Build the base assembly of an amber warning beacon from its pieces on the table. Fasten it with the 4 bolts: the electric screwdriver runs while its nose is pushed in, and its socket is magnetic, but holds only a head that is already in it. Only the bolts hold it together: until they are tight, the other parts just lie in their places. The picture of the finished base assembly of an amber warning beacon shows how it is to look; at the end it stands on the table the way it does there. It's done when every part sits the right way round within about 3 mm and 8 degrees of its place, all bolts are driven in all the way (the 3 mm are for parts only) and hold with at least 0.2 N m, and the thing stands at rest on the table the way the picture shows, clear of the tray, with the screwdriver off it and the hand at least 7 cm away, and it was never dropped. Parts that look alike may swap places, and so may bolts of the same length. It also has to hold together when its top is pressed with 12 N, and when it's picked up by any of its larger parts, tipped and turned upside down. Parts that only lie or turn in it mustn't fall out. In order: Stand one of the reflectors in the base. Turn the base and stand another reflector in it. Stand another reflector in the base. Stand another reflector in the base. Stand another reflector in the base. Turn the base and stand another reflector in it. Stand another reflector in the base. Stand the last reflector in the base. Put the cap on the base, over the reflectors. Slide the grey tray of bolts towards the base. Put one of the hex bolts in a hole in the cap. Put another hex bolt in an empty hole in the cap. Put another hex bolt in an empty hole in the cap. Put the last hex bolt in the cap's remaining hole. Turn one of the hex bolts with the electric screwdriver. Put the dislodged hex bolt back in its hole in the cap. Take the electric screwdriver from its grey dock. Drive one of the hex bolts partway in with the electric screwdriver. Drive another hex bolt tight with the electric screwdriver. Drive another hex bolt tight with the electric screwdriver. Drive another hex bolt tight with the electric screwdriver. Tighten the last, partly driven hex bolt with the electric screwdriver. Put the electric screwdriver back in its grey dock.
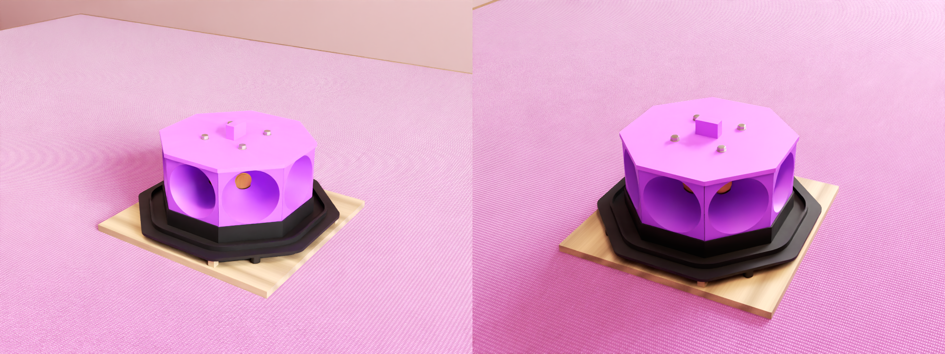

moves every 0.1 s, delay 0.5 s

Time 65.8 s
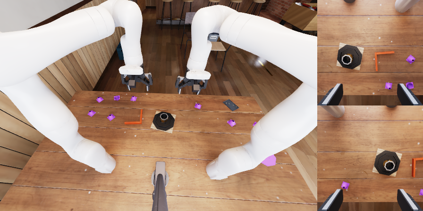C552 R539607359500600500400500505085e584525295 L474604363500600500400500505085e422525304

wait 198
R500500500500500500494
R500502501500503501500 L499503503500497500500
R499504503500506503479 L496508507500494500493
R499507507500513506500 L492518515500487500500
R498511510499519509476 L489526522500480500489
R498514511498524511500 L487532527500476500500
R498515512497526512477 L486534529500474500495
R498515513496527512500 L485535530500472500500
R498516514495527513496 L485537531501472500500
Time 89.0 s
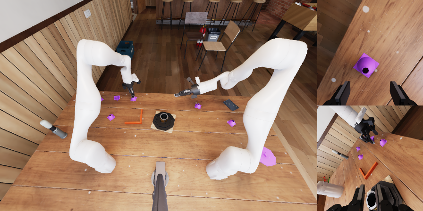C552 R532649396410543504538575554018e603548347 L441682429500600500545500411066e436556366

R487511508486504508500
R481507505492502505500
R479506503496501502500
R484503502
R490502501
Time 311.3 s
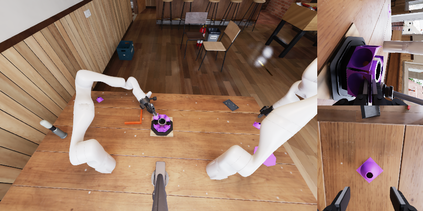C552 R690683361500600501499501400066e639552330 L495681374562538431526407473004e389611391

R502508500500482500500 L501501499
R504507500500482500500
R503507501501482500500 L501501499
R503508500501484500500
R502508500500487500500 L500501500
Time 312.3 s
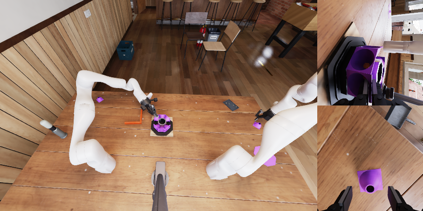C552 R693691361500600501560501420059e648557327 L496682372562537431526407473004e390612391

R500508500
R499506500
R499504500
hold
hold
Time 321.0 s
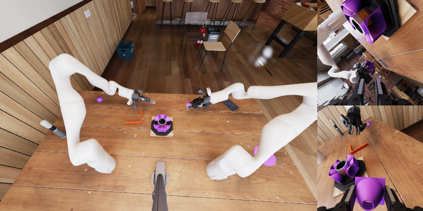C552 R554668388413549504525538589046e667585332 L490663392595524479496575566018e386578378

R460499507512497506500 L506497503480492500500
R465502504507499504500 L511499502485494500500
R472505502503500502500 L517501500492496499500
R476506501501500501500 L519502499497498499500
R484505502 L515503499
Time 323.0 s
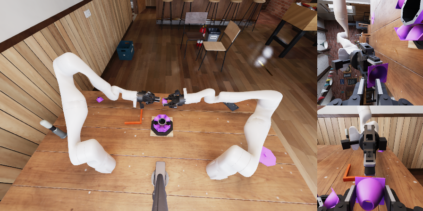C552 R511666394404526505505501600046e657623360 L499660395598517495483599501018e391577379

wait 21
L502500500500501500500
L505500500500503500500
L509501500501505500500
L512501500501506500500
L512501499501505500500
L511501499501503500500
L509502499500502499500
L508501499500501499500
L506501499
L504500499
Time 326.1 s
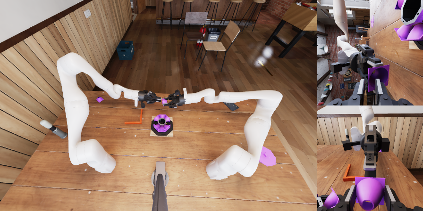C552 R511666394404526505505501600046e657623360 L502661395598517488483598503018e394578380

hold
hold
L500500500500500500482
hold
hold
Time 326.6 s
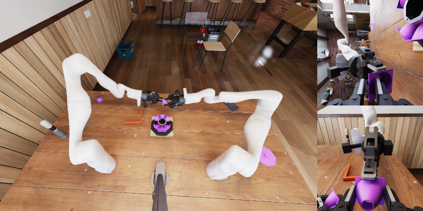C552 R511666394404526505505501600046e657623360 L507661394598516485484599505018e398580383

hold
hold
hold
hold
hold
hold
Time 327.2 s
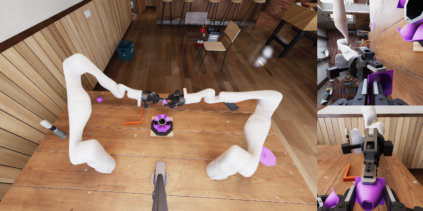C552 R511666394404526505505501600046e657623360 L507662394597517485484599505006e398580383

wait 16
R500500500501500500519
hold
R500500500500500500500
hold
hold
hold
hold
R502500500
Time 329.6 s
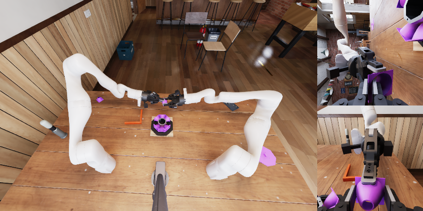C552 R511666394404526505505500600046e657623360 L507662394597517485484599505005e398580383

R504499500
R511497500 L499500500
R517495499500500500497
R523494499498500500500 L496499500
R524493498496500500485 L492497498500500501500
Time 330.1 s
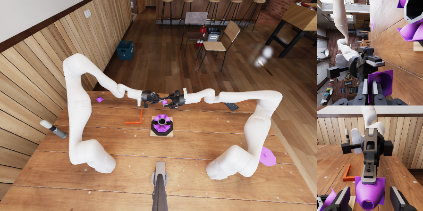C552 R511666394404526505505500600066e657623360 L507661394598517485484599505005e398580383

R524494500490503501500 L486493492500499502500
R520494499482505502486 L483489484500498504500
R517495498476506503500 L479486476500497506500
R516495499473506503487 L476484468500498507500
R517495500472507503500 L475491465500498507500
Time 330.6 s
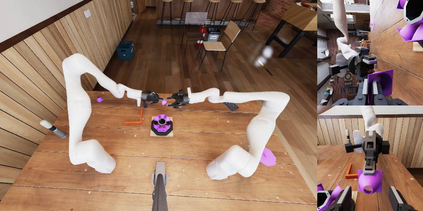C552 R519664394404526505506502600057e662621355 L506661394598517485484599504005e397580382

R515494500471507503500 L476502467500498507500
R516495500471507503496 L477516469500498506500e486493487
R516495499471506503500 L478528470500497506500
R516495499471506504500 L481533471500498506500
R515495499471506504500 L484533474500498506500
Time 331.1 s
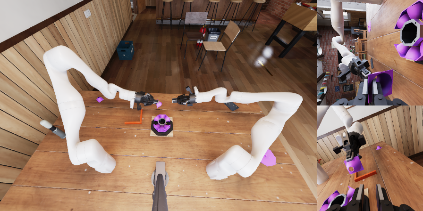C552 R529661393403524505514539591022e667615347 L496655383596525489475597504005e393566371

R515496500471506503500 L492530481500498505500
R515494500472505503500 L501527487
R515495499473505503500 L509522493499500502500
R514495499474505503500 L513518496
R510497499480504502500 L512512498
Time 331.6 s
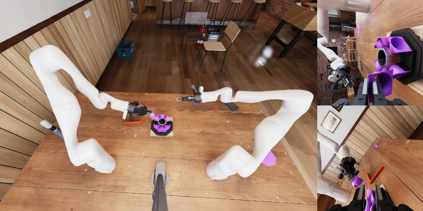C552 R538658393402520505520581555018e668606343 L484666367593536494464593503005e385563366

R506498500487502501500 L507508500
R503499500494500501500 L504504501
R501500500498500500500
L500500500
hold
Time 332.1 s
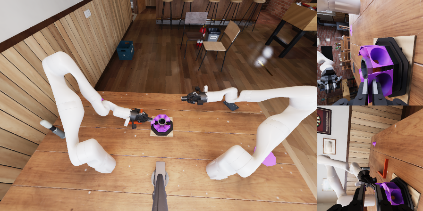C552 R546656393402517506518598507018e667597340 L487679362592539495461592502005e384574374

hold
hold
hold
hold
hold
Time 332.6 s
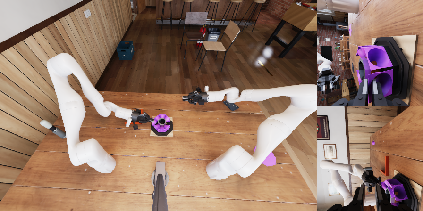C552 R547656393402517506517598499018e666595340 L488680362592539495461592502005e385577376

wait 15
L501501499501500499500
L502501499
L503502499
L504503500
L504503499
L503502500
L502501500
L502501500
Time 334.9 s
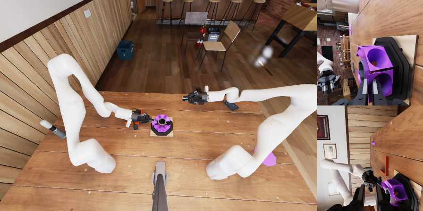C552 R547656393402517506517598499018e667595340 L489680361592539496461592502005e385578377

hold
L502501499
hold
hold
L500501501
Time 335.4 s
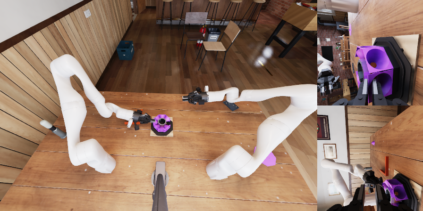C552 R547656393402517505517598499018e666595340 L490682361592539496461592502005e386580378

hold
L500502500
hold
L501501500
L501500500500500501500
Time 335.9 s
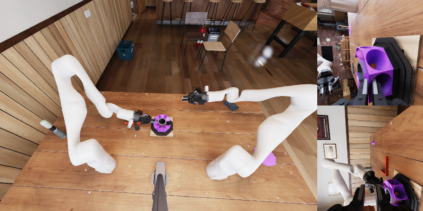C552 R547656393402517506517598499018e666595340 L491682361592539496461592502005e387580379

L501500500500500502500
L501500500501500502500
hold
hold
hold
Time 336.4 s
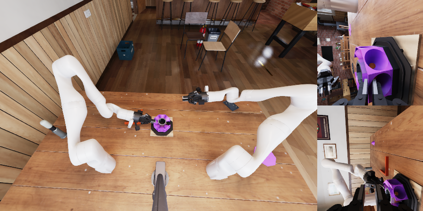C552 R547656393402517505517598499018e666595340 L491683361592539496461592502005e387581380

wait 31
L500500500500500500514
L500500500500500500510
hold
hold
hold
R497500500
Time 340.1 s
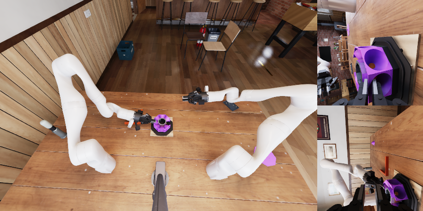C552 R547656393402517506517598499018e666595340 L491683361591541496459591503005e388579379

R493501501 L499500500
R483503501 L496499500
R473505501 L492497500e491495494
R465506501 L486494501500500501504
R463507502 L480492502501501501511
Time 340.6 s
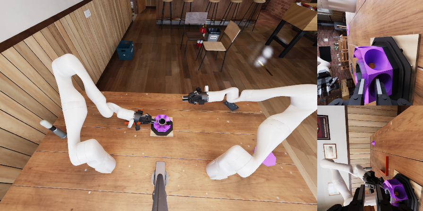C552 R547656393402517506517598499018e666595340 L491683361591541496459591503016e388579379

R464506502 L472492507504503502500
R467505501 L465494512509505505526
R473504502 L460497518514508508500
R478504501 L457500522518511510515
R485503501 L455502525520513512500
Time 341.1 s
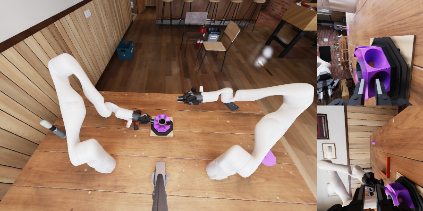C552 R536657393402517505517598499018e663598346 L488681361591541496459591503016e385577376

R491502500 L455501526521514513507
L455501527520515513500
R499500500 L454502527519516513500
L454503527518517513500
R500500500 L454502527518518513500e504491490
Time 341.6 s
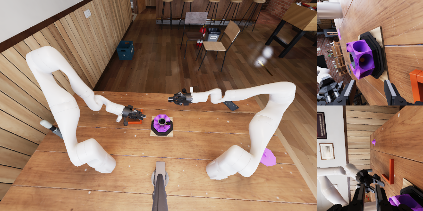C552 R520660394402517505517598499018e657605356 L469679368586551496451584525059e383562364

L454503527517519513500
L454503527516519513500
L455503527515520513500
L455502527514521514500
L455501528513522514500
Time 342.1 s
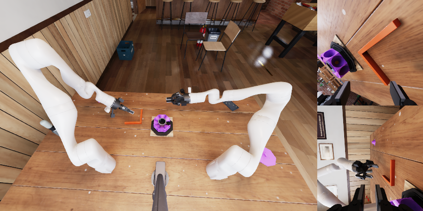C552 R518661394402517505517598499018e656606358 L445679382571571497448556565066e387551354

L455501528512522514500
L455502528511522513500
L456503527509523513500
L455503527508523514500
L456502527508523514500
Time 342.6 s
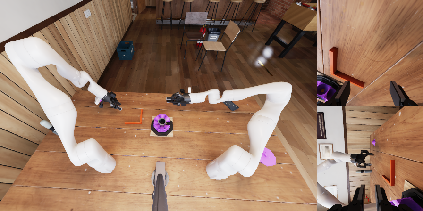C552 R518661394402518505517598499018e656606358 L421681396552586497467523592066e388549352

L455501527507524513500e497510510
L455501526505524513500
L456501526504523513500
L461502524503522513500
L470502519502517510500
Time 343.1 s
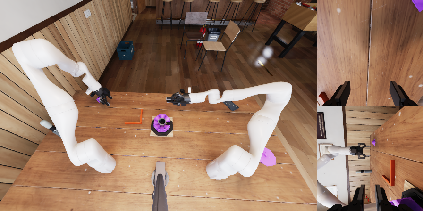C552 R518661394402518505518598499018e656606358 L397681410529596498505501600066e389552356

L481501512501510507500
L490501506500505504500
hold
hold
hold
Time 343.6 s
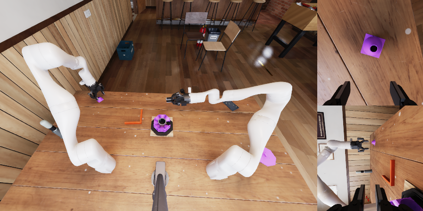C552 R518661394402518505518598499018e656606358 L374682423506600499546498589066e388558362

hold
hold
hold
hold
hold
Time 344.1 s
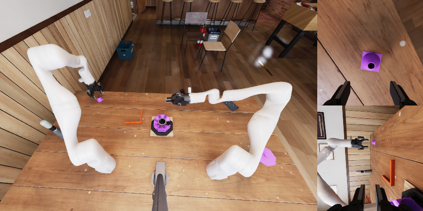C552 R518661394402518505517598499018e656606358 L368682427500600499555501584066e388560364

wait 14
L500500500500501500500
L499500500501502500500
L499501500501505500503
L498502501500510500503
L499503502500515500496
L498504501500517500500
L499504501500518500491
L499504501500519500500
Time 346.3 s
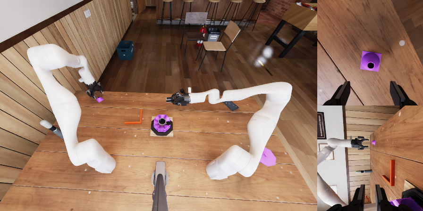C552 R518661394402517505517598499018e656606358 L368682427500600500556500583066e388559364

L498504501500519500500
L497504501500519500500
L499504501500519500500e488505499
L498504501500519500500
L498503501500519500500
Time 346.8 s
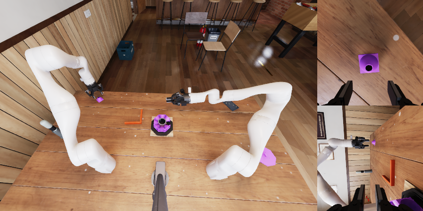C552 R518661394402517505517598499018e656606358 L368684427500600500575500566060e385561364

L499504501500519500500
L499504501500519500500
L497504501500519500500
L499503502500519499500
L498503502500519500500
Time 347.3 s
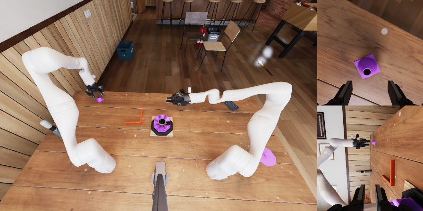C552 R518661394402517505517598499018e656606358 L367686428500600500594500535059e380563363

L498504501500519500500
L499505501500519500500
L499504501500519500500
L498504502500519500500
L498503502500518500500
